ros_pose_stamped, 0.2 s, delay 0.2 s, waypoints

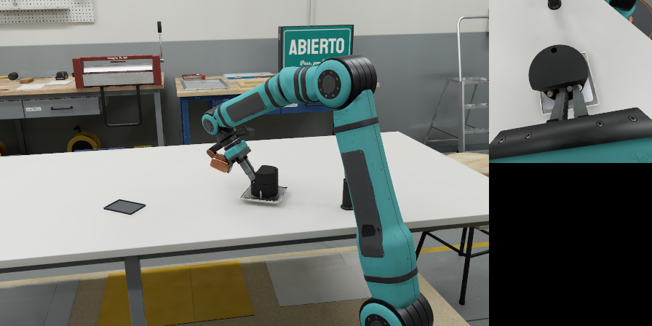R 607 259 80, -29 -48 -83, -89 44 5, 11. Camera -814 509 607, 94 -15 -32, -16 -99 -2
pose: {position: {x: 0.6065, y: 0.2590, z: 0.0799}, orientation: {x: 0.510, y: -0.809, z: 0.131, w: 0.261}}
gripper: {position: 0.0107}

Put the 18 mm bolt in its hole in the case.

pose: {position: {x: 0.6059, y: 0.2592, z: 0.0794}, orientation: {x: 0.510, y: -0.810, z: 0.133, w: 0.258}}
gripper: {position: 0.0147}
